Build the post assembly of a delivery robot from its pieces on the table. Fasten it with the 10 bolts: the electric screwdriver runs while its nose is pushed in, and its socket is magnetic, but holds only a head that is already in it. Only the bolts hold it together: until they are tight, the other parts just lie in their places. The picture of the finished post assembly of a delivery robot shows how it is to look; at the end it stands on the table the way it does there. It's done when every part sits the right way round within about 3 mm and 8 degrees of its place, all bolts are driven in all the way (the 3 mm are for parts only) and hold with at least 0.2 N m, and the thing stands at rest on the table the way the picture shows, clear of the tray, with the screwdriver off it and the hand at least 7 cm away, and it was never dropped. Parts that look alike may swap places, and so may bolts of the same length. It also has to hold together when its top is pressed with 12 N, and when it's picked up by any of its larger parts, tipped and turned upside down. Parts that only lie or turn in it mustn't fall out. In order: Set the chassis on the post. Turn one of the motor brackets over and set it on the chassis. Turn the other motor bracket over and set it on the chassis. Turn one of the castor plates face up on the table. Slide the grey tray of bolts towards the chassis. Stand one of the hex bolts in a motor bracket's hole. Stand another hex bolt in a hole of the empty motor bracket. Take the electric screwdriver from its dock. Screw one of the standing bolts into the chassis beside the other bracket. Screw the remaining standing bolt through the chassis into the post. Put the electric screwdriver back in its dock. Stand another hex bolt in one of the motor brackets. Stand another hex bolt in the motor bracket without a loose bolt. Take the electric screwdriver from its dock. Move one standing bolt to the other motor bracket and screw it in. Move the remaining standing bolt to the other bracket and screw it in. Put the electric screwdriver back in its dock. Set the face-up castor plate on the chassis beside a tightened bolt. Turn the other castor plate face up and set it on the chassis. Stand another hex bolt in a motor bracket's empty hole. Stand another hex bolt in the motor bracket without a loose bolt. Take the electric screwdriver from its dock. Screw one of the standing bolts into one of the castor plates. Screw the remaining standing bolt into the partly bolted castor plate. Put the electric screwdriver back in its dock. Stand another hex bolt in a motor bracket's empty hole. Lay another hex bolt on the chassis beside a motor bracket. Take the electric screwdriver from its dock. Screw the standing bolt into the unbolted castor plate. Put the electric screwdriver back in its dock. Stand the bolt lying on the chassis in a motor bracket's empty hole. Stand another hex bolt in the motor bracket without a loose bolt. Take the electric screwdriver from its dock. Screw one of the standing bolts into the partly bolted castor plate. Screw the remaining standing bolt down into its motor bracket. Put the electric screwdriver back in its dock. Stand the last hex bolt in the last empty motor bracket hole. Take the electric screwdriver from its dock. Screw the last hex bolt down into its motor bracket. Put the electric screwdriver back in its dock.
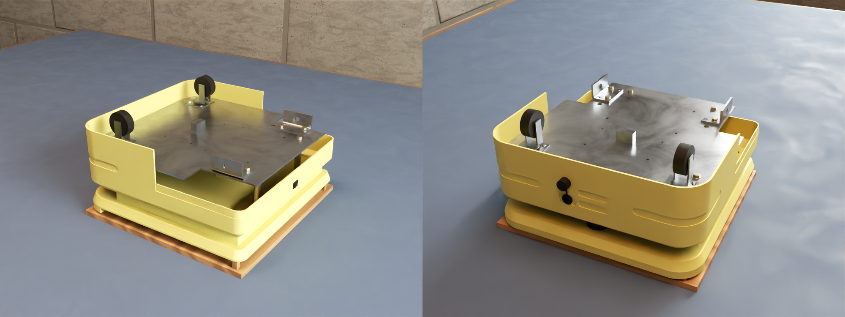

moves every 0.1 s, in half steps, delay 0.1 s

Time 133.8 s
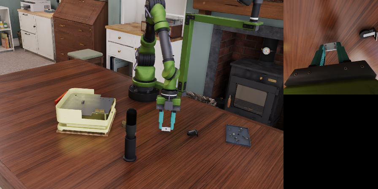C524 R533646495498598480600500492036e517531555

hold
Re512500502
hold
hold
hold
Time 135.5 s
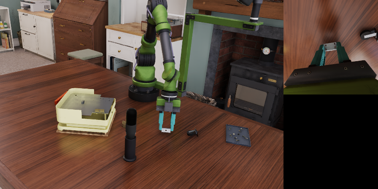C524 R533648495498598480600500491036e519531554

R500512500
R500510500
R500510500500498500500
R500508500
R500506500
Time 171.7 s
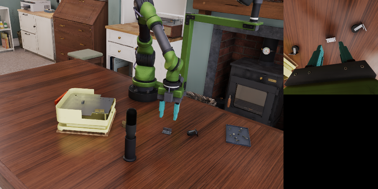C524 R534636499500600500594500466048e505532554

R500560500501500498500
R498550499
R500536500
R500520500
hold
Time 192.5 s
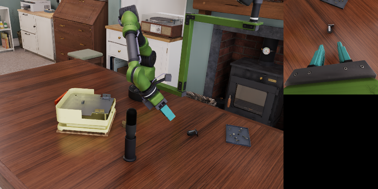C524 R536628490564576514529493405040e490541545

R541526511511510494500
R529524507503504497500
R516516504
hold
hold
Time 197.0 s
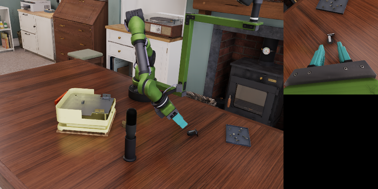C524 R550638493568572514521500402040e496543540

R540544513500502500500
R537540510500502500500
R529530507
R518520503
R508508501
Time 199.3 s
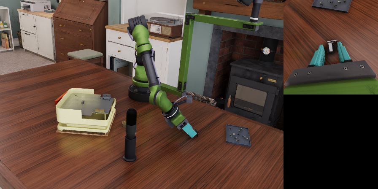C524 R560650497568572513519500402040e499549534

hold
hold
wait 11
R500484500
R500464500
R498460495498500510500
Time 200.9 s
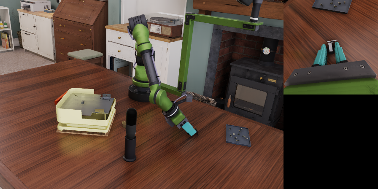C524 R560648497568572513519500402026e499548535

R494472489497500520500
R491484479493500529500
R487490472493500534500
R487492467493500536500
R484494464492500538500
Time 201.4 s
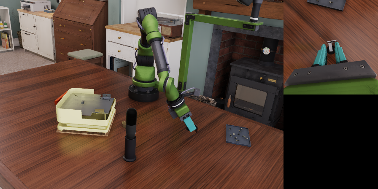C524 R558642492551586510519500402026e508541541

R484496464492500538500
R484496464492500538500
R484498464492500538500
R484498464492498538500
R484498464493498536500
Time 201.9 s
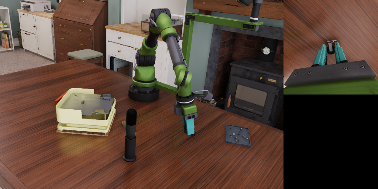C524 R554641482518598503519500402026e522541542

R483496461491500535500
R482496463490500537500
R484496464492500538500
R484496464492500538500
R483494461492500538500
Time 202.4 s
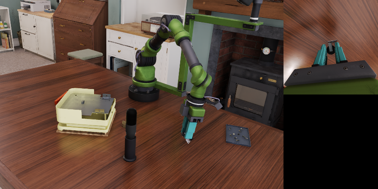C524 R549640472485599496520500402026e533546540

R485494462493498536500
R484496464493498536500
R484496464492500538500
R485494462492500538500
R485496462492498538500
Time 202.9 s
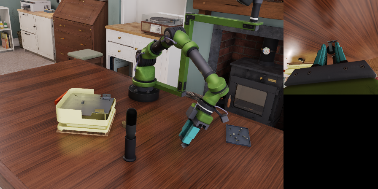C524 R545638462453588490520500402026e537557532

R484498464492498538500
R486502469493500534500
R488506476493500529500
R493516484494500521500
R497524492
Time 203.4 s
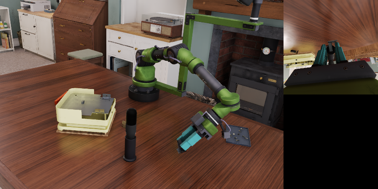C524 R541639454429569485521500402026e542574526

R499520497500498504500
hold
R502502501500500500500
hold
Re491500496
hold
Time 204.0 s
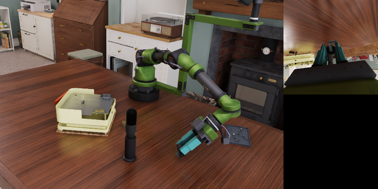C524 R541642454427567485521500402026e542579524

hold
hold
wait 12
R500502500
R500506500
R500510500
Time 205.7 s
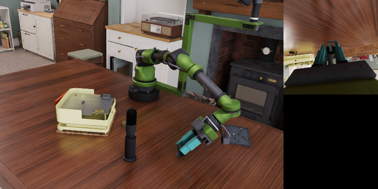C524 R541642454427567485521500402026e541579524

R500512500
R500512500
R500512500
R500510500
R500510500
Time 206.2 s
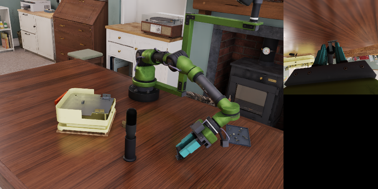C524 R541646454427567485521500402026e542581523

R500510500
R500508500
R500506500
R500506500
R500506500
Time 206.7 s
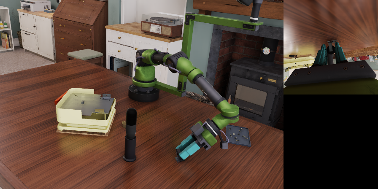C524 R541648454427567485521500402026e542582523

R500506500
R500500500
hold
hold
hold
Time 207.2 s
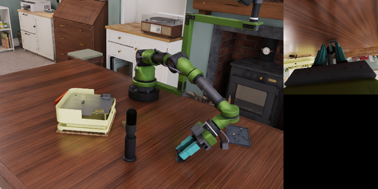C524 R541648454427567485521500402026e542582523

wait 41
R500500500500500500515
R500500500500500500508
hold
hold
hold
hold
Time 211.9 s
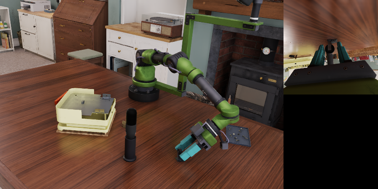C524 R541648454427567485521500402034e542582523

R502494501
R512474502
R521456506502500501500
R529452513508494495500
R536458523517486489500
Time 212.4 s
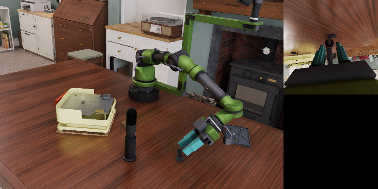C524 R544642455427567485521501402034e543581524

R543468532521480485500
R549476538524478482480
R550478543524478482500
R551480546522476481500
R553484546522476481500
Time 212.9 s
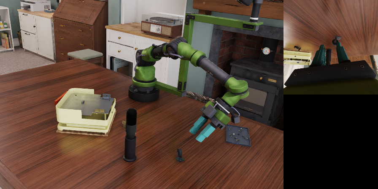C524 R556634464441580487541515410034e541569527

R555484547522476481500
R555486547521474480500
R553486546519474479500
R554486544517474479500
R555486547517472479500
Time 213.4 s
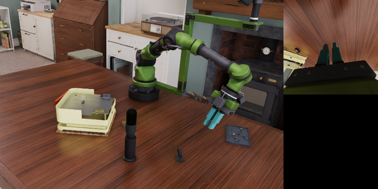C524 R571630477460591491564521426014e537560531

R555488547515472478500
R555490547515472478500
R557490548512470479500
R557490548511470478500
R555490547511470478500
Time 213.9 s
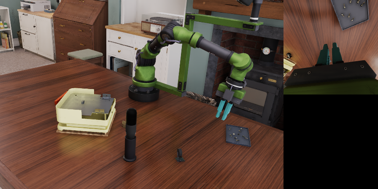C524 R586627489481598495585514449014e534554533

R553494546509472478500
R549502540506474479500
R539512532505478482500
R521524519504486491500
R507528505
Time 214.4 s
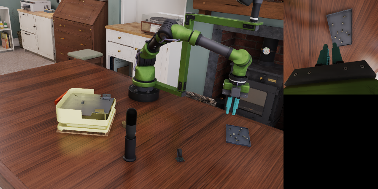C524 R598627500499600499596501470014e531552533

R500520500
hold
hold
hold
Re530466539
hold
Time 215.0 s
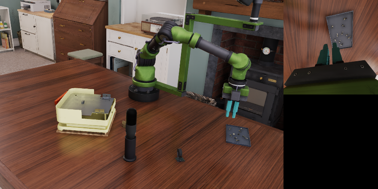C524 R599631500499600499596500471014e531554532

hold
hold
hold
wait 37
R501512503501500498500
R503534510
